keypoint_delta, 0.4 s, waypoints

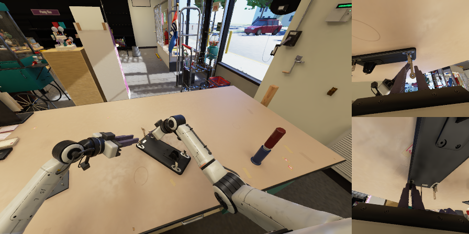R -148 525 475, -59 71 38, -54 1 -84, 8. L -213 462 384, 44 59 68, -84 0 54, 28. Base. Head -14 40. Camera 568, 0 64 77, 100 0 0

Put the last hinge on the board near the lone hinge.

R499504500496501493505500507 B500500500
